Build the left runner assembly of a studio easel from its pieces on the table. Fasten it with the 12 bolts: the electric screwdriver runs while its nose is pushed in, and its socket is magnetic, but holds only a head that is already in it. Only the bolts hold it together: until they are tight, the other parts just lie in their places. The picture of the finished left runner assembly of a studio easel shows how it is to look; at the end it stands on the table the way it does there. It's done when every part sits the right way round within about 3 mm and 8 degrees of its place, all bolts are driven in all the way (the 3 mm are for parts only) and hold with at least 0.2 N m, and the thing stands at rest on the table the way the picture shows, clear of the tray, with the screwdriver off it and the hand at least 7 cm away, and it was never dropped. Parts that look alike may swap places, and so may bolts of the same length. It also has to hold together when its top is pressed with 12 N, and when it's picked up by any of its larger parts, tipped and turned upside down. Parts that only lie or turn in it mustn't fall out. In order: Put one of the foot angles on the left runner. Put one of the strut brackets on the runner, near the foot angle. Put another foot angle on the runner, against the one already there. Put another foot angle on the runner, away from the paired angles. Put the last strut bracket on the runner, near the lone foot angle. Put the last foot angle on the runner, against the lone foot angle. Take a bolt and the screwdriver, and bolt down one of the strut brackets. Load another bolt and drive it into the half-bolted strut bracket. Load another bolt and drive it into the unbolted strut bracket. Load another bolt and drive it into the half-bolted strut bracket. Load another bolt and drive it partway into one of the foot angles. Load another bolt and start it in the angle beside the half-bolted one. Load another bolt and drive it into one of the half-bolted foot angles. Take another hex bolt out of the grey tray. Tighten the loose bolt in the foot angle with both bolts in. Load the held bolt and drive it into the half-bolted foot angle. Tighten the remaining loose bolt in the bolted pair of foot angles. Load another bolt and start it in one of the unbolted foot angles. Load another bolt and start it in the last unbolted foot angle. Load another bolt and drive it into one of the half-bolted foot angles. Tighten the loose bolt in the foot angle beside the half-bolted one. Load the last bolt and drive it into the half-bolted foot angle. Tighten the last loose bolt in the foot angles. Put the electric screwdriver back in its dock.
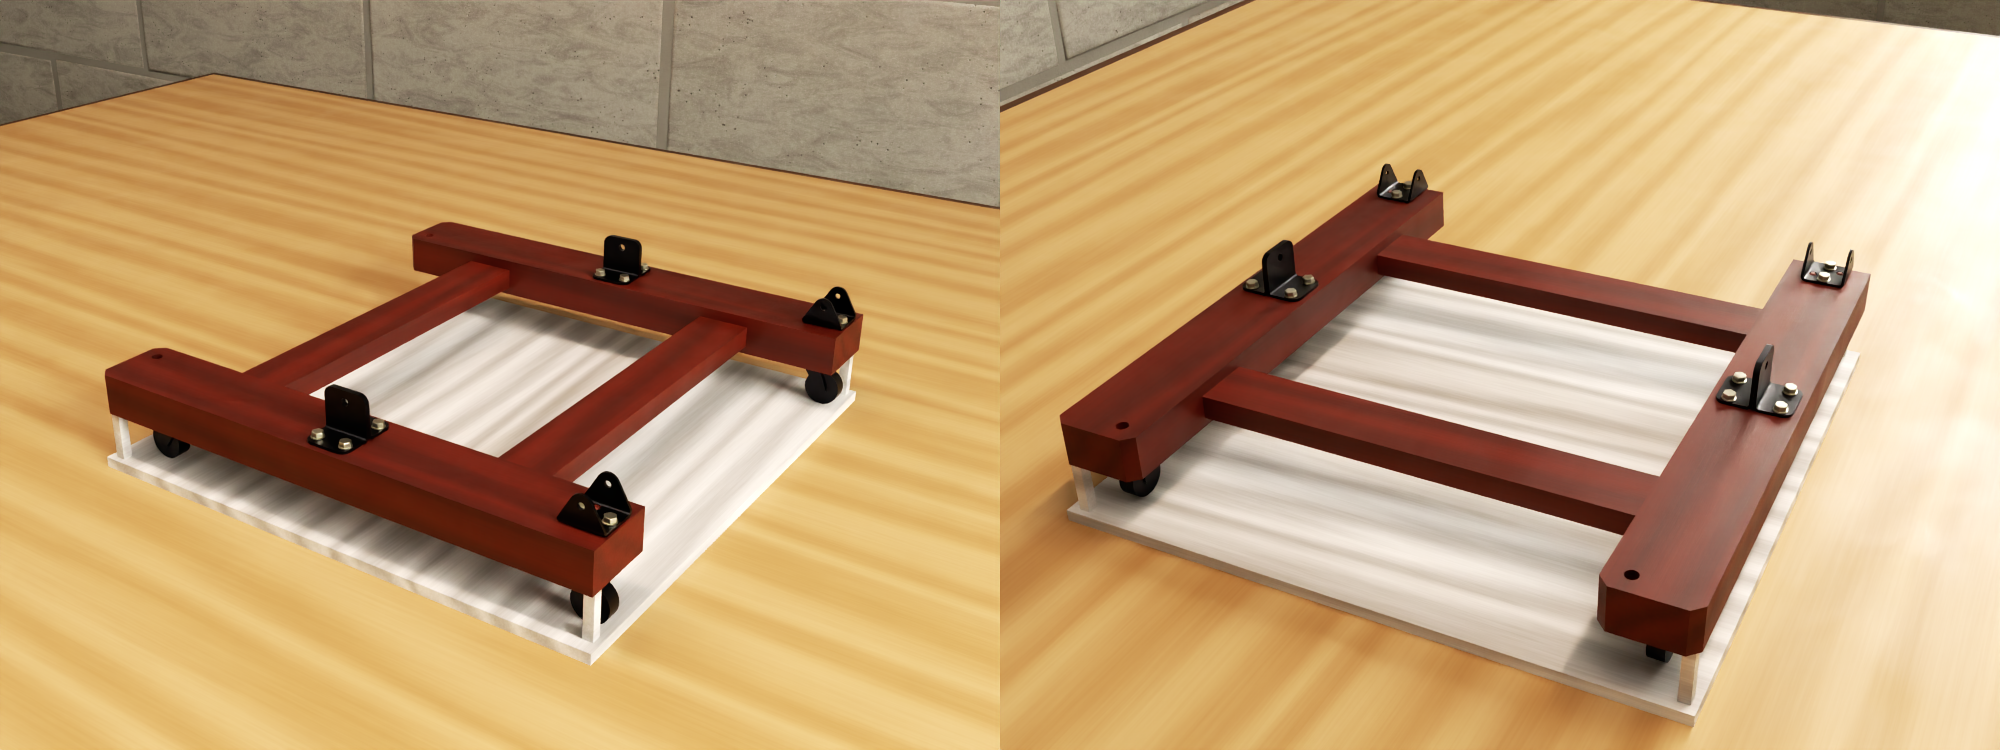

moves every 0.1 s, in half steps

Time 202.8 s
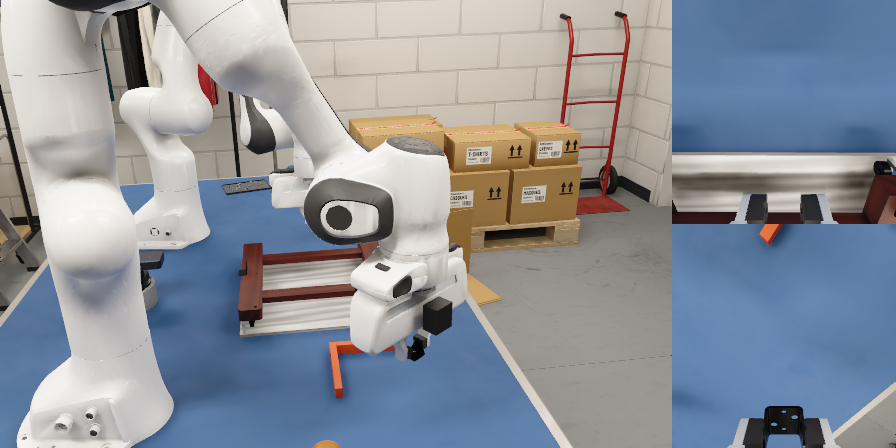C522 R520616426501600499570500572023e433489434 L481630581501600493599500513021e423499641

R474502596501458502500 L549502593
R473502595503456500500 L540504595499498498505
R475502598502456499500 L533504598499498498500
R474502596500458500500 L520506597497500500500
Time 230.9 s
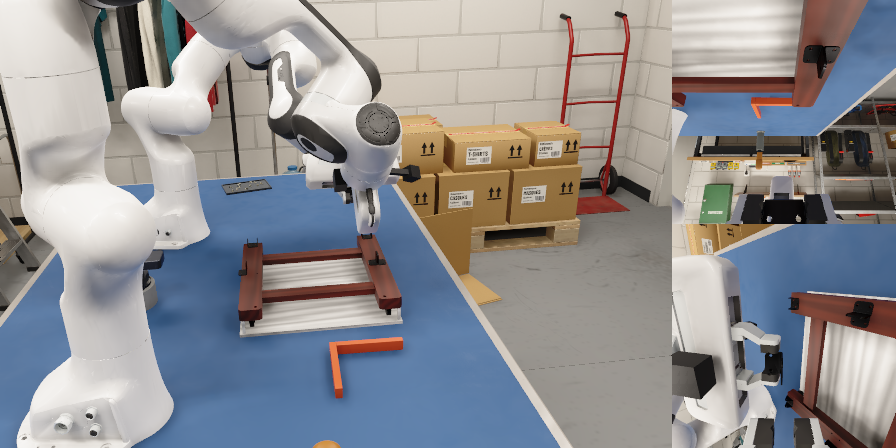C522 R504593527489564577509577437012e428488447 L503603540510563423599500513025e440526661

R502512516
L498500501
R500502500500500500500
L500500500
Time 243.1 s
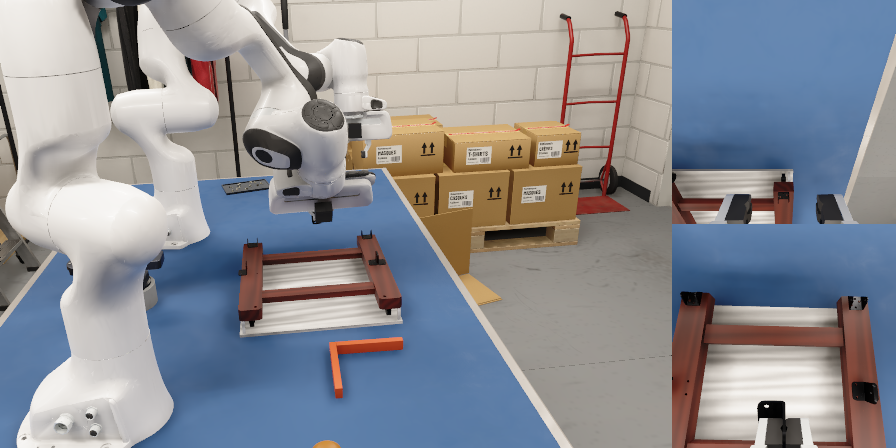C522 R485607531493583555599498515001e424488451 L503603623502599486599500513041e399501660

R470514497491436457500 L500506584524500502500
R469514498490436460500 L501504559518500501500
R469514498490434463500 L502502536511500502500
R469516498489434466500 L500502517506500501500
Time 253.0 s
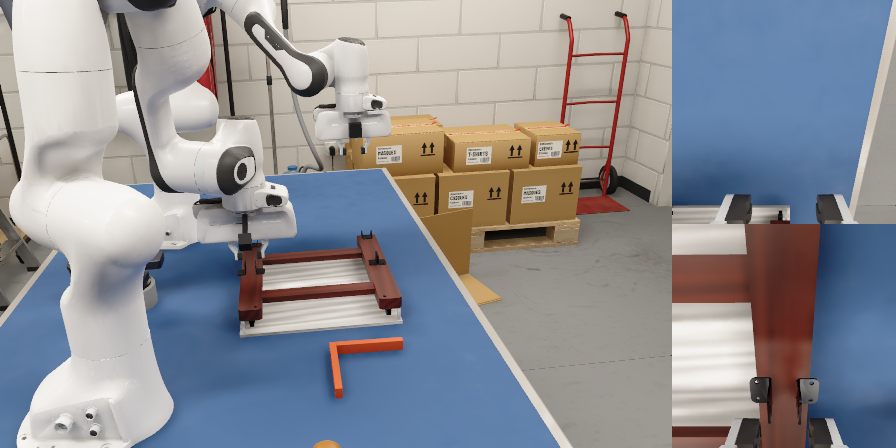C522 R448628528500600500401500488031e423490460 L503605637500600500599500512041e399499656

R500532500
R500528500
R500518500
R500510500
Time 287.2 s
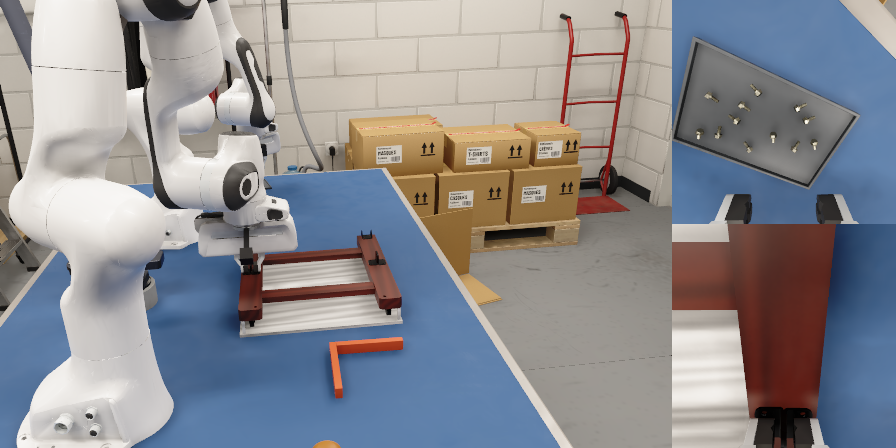C522 R448636528500600500401500488012e427493466 L423637708500600500570500571041e399494647

R500494500 L497504500
R500484500 L496512498500500500480
R500474500 L493524498
R497470500500500500504 L490536497500500500488
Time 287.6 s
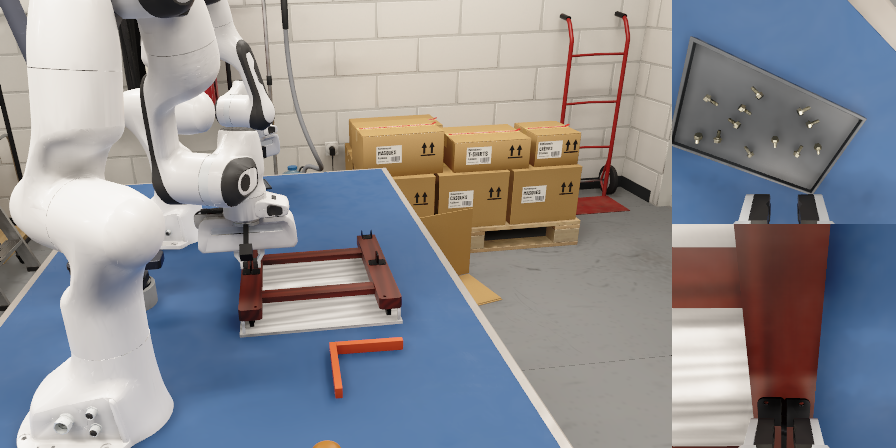C522 R448633528500600500401500488012e425492463 L423639708500600500571500571017e400495649

R501470494500506500500 L489540496
R507474485500516500505 L490538497
R517474465500532500500 L494528499
R527472445500548500504 L497518500
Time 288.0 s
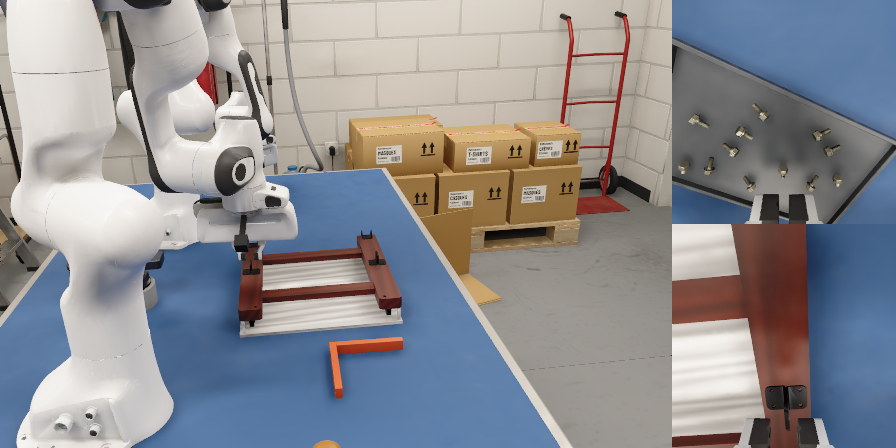C522 R448628526500600501400500496017e421489456 L421646708500600500571500571006e402499656

R542470432500560500500 L501510502
R554474428498566501505 L500508500
R565478427498568501500 L500508500
R570478431497570500504 L500506500
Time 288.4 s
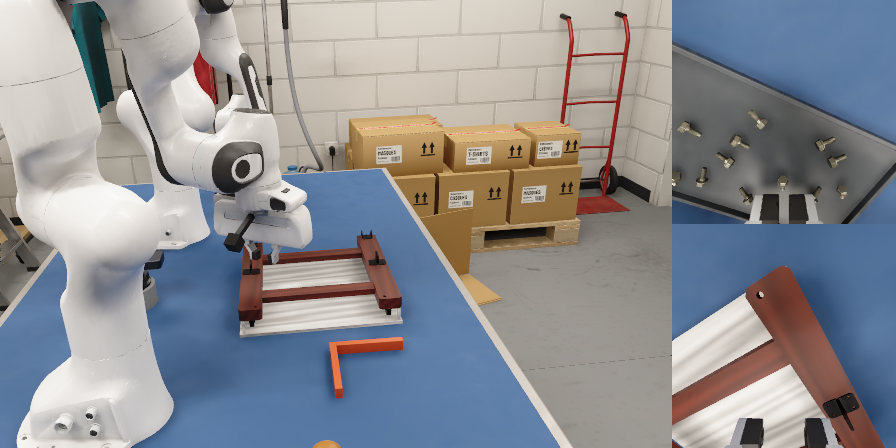C522 R460621510500600501411499546026e415486445 L421649708500600500570500571006e402501658

R573478431497570500500 L500506500
R578478430499570498504 L500506500
R578480427500570500500
R579480429500570500505 L500502497
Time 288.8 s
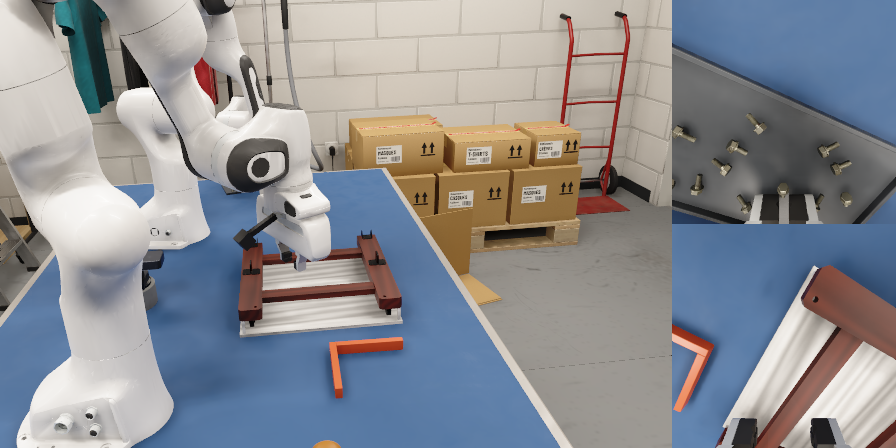C522 R476617495500600501446499584034e413486439 L421650708500600500571500571006e403501659

R580482431497570500500 L500502500
R580482433497570500504 L500504500
R579482432499570498500
R579478432499568498504 L500504500
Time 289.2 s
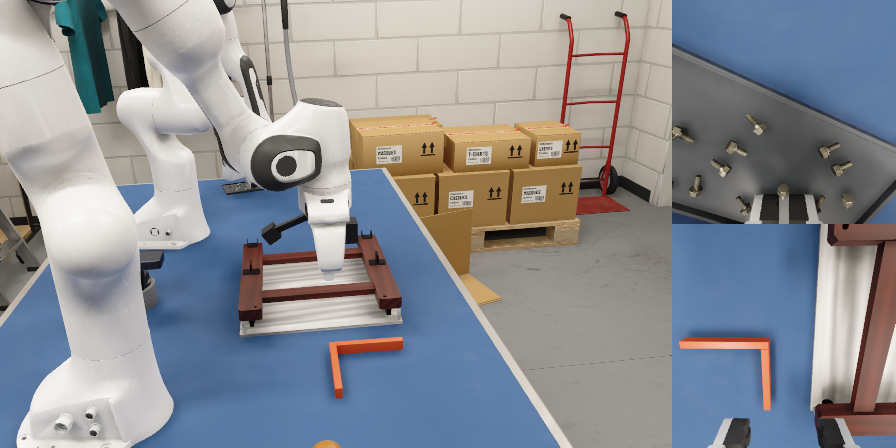C522 R490613482500600501489499599043e414486437 L421650708500600500570500571006e403502660

R572478429499568498500
R565478427499570498505
R552480419500570500500
R541480415500568500504 L500504500
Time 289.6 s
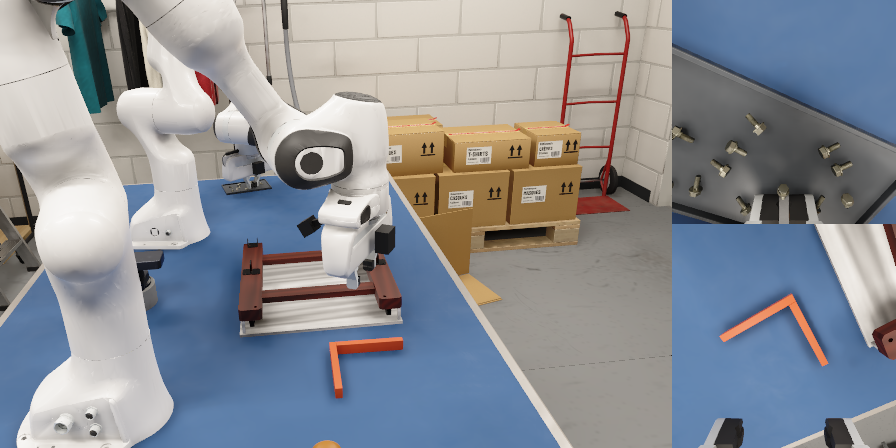C522 R505609466500600501541499591052e417486436 L421650708500600500571500571006e403502660

R525478407499568498500
R512478402497568500504
R497478398498568501500
R486478401500570500503
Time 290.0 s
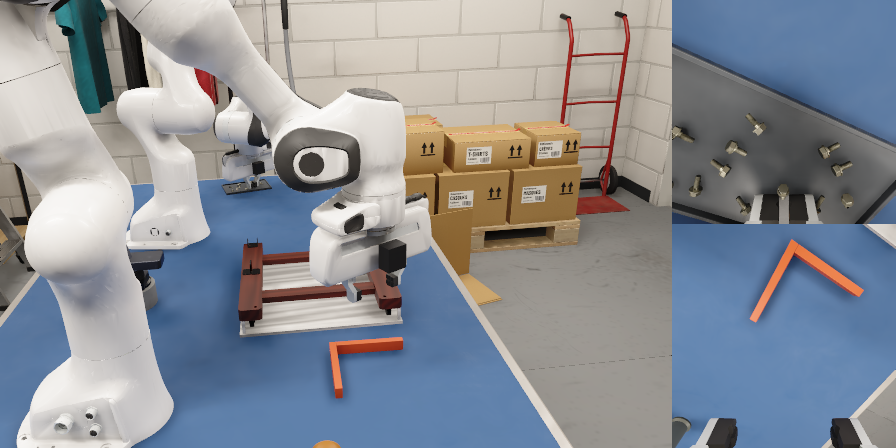C522 R508604443500600500584500554060e412486433 L421650708500600500571500571006e403502660

R484476400499570498500
R483478403497568500500
R482480401498568501500
R482480401500568500500
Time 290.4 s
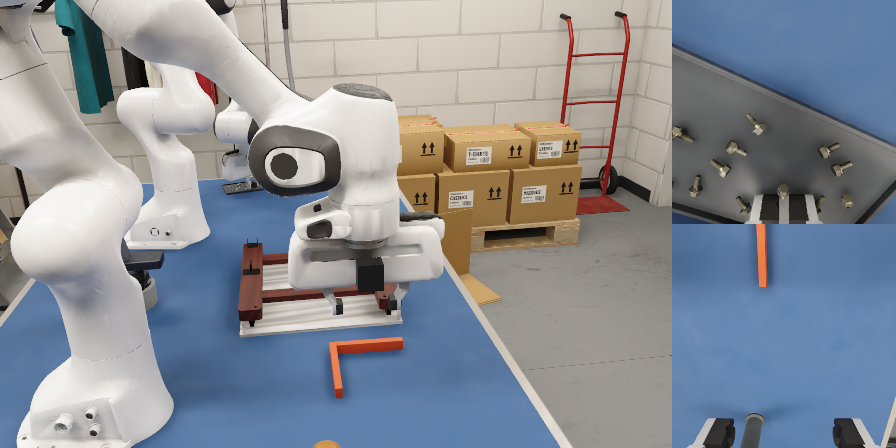C522 R504599422500600500600500504063e404486432 L421650708500600500571500571006e403502660

R482478401498568501500
R482476401498568501504
R481476400498568501500
R481476400497570500500
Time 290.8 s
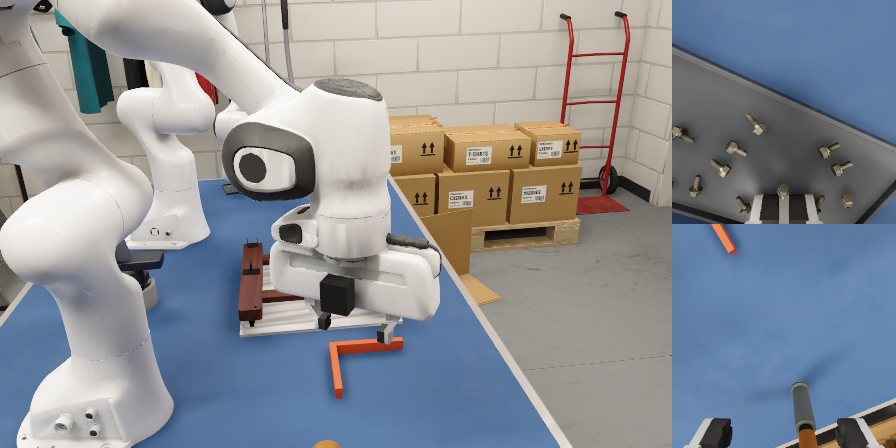C522 R500594401500600500589500454067e401486433 L421650708500600500571500571006e403502660

R484474400497568500497
R483476403498568501500
R483480403498568501500
R482482401498568501507
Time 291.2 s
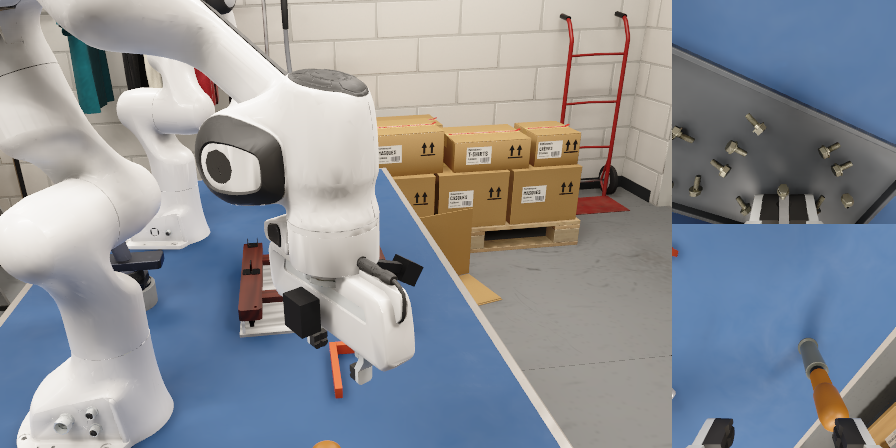C522 R496589380500600500554500416064e403486433 L421650708500600500571500571006e403502660

R482488409500562500500
R483494420500554500500
R488502444498538501500
R492506466497520500500
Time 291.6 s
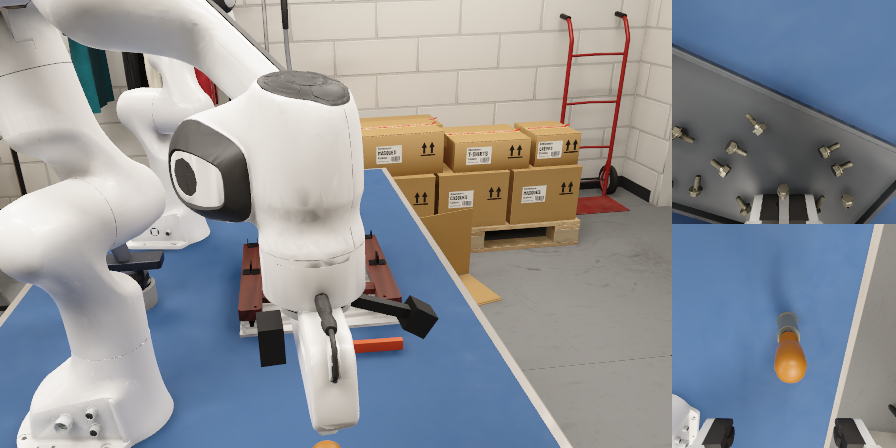C522 R492588363500600500516500401064e408486430 L421650708500600500570500571006e403502660

R495506484497508500500
R498504494
hold
hold
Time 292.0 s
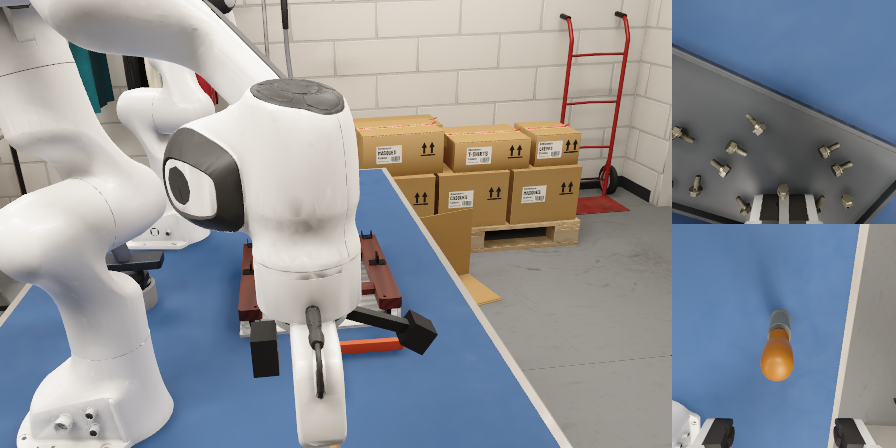C522 R492589361500600499513499401064e409486430 L421650708500600500570500571006e403502660

hold
hold
hold
hold
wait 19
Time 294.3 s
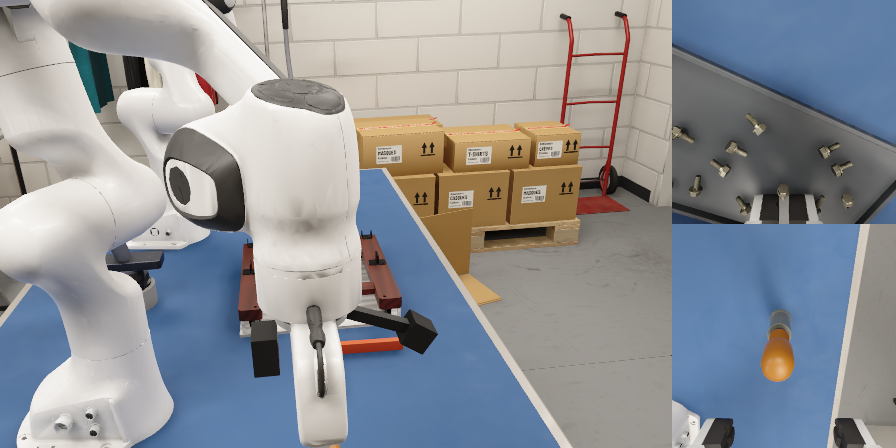C522 R492589361500600499513499401064e409486430 L421650708500600500570500571006e403502660

R501508502 L500502500
R505518504 L500500500
R506534508
R509544508
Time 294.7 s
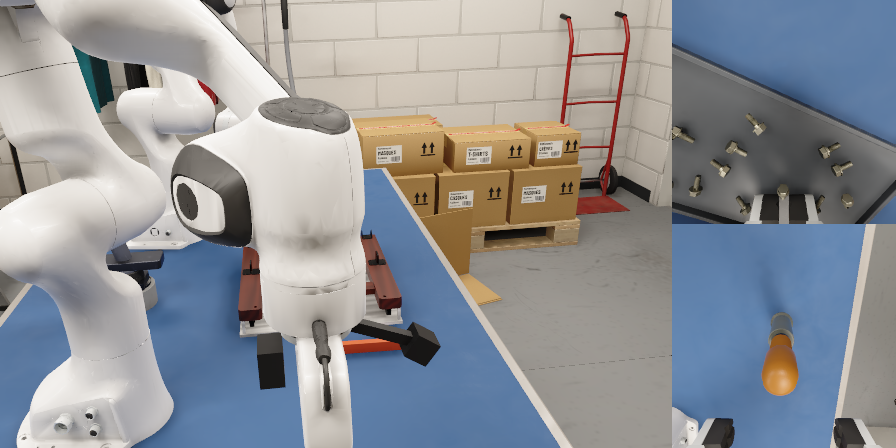C522 R493592362500600499513499401064e411486429 L421650708500600500570500571006e403502660

R506550508
R502550506 L500500500500500500494
R501548502
R503544500
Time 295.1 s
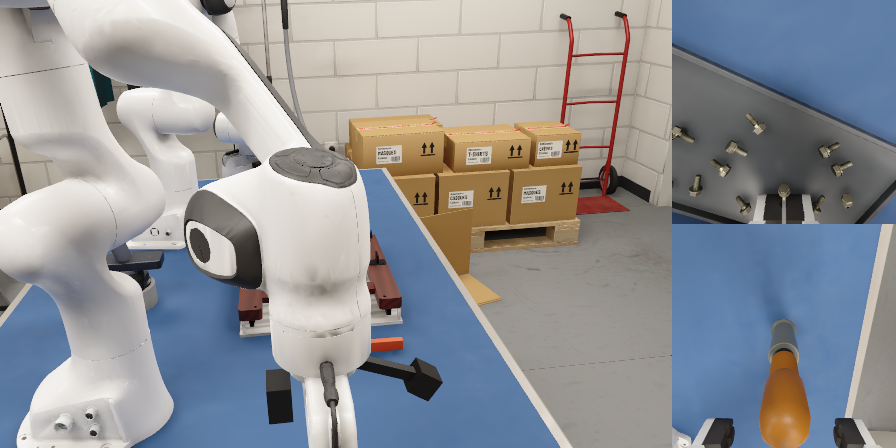C522 R494604363500600499513499401064e418487426 L421650708500600500570500571002e403502660

R500538500
R500528500
R502516499
R502508499 L500498500
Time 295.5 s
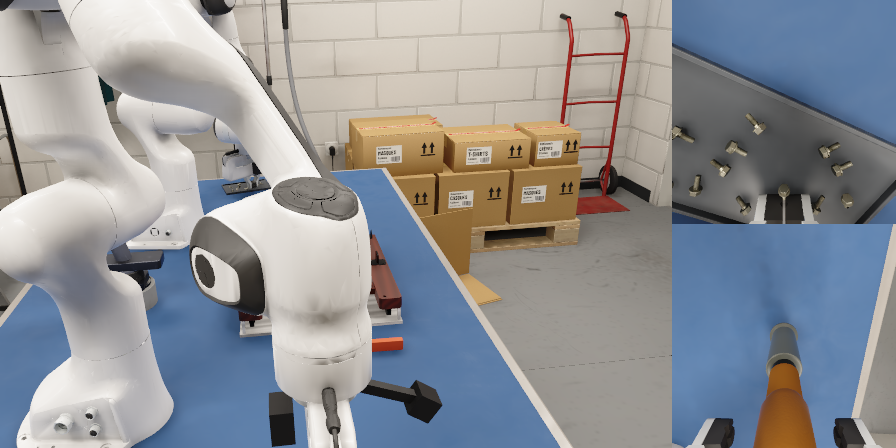C522 R494609363500600499513499401064e423487424 L421650708500600500571500571002e403502660

R502504499 L500492497500498500500
R500502500500500500460 L505482494500496500500
R498500501500500500460 L518470484494490499500
R500500500500500500460 L531464472490482500500
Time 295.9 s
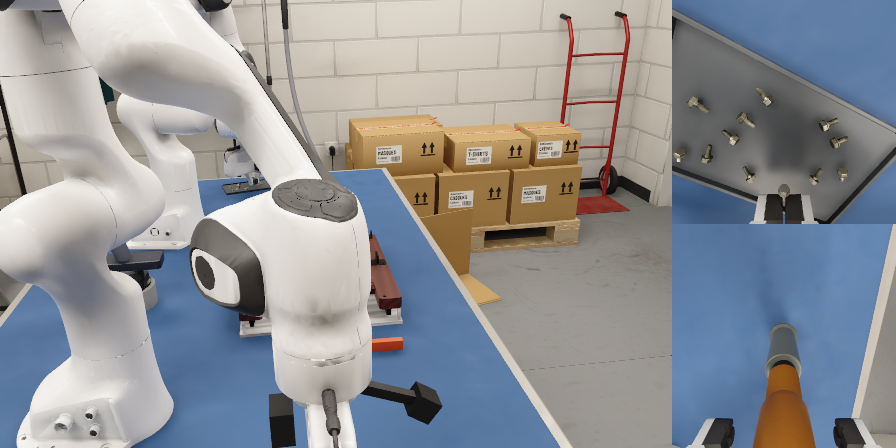C522 R494610363500600499513499401057e423487423 L423646705501600498566501575002e402499656

R500500500 L549462459483472500500
R500500500500500500460 L564468445478462501500
R500500500500500500464 L571474438475458503500
L570480433474456505500
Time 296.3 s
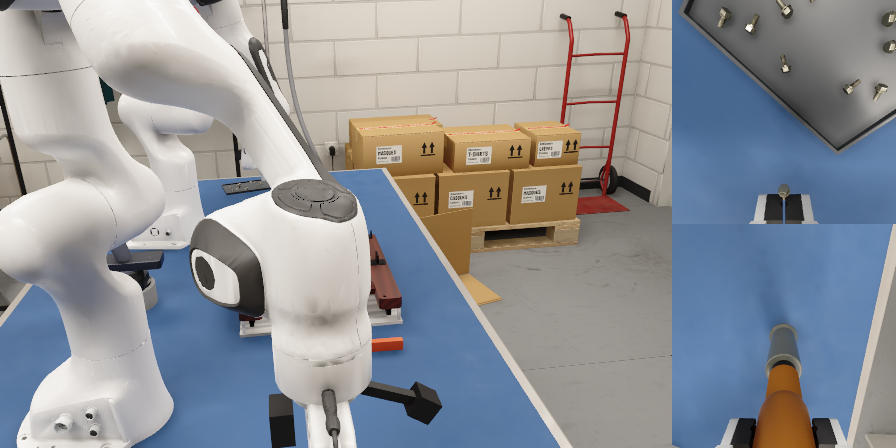C522 R494610363500600499513499401035e423487423 L436639693502599483542515589002e403494647

L573482434474456505500
L576484434473458507500
R500500500 L576484434473458510500
L574482435473458510500
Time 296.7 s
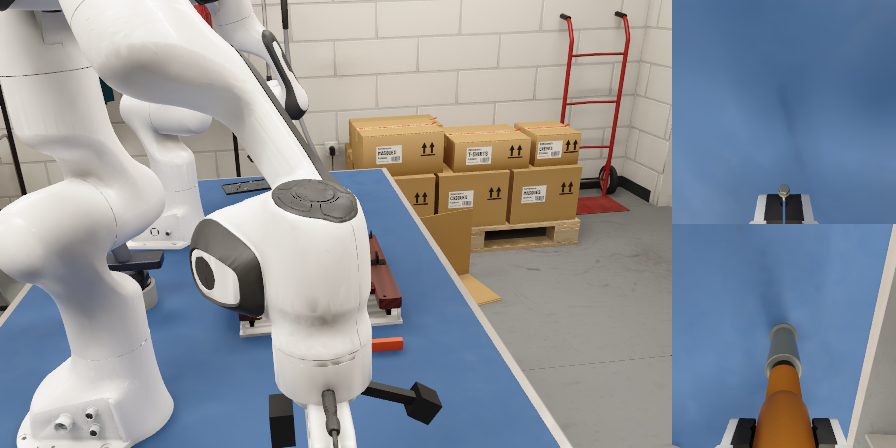C522 R494610363500600499513499401035e423487423 L452636679504594466510534594002e407493642

L576480434471458511500
L576480434472460513500
L574484433473460517500
L572486429471460519500
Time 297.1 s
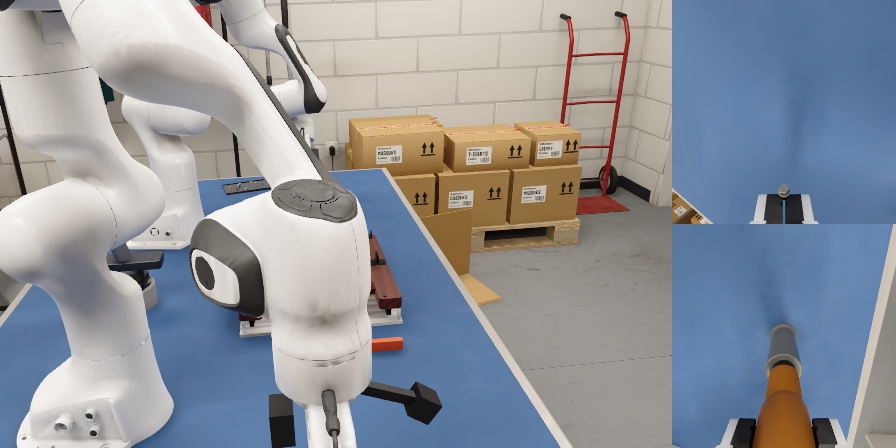C522 R494610363500600499513499401035e423487423 L467632665506586450477550583002e411494641

L563486424470462520500
L554484418471464521500
L541482410471464524500
L530484403471466524500
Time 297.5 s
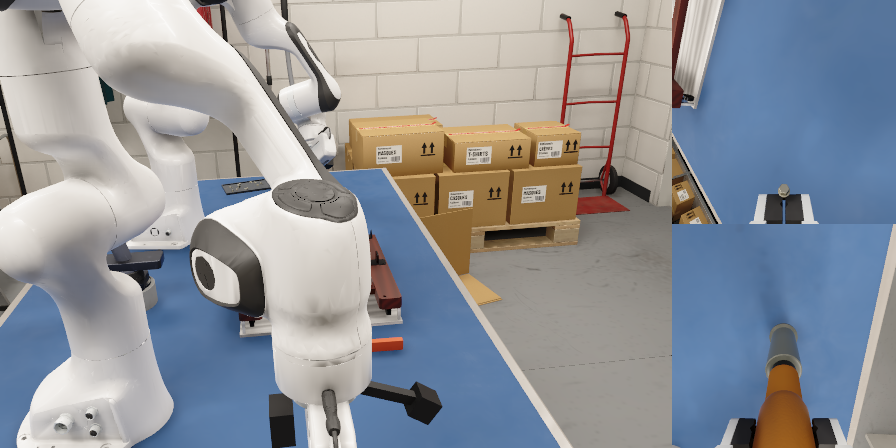C522 R494610363500600499513499401035e423487423 L477628647508575435447559561002e414495640

L517482403470468527500
L510482403471470529500
L504482405470470530500
L501482400468472531500
